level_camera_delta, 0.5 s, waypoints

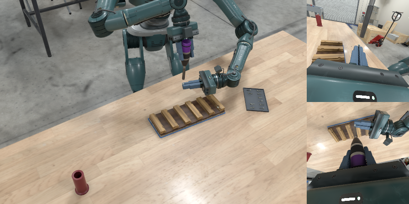R 132 689 968, 19 91 -36, 89 0 46, 36. L 141 849 973, -99 8 -14, -14 0 99, 2. Base. Camera 949, 0 70 72, 100 -1 0

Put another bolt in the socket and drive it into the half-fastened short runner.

R500511500500500500464 L499500500500500500503 B500500500
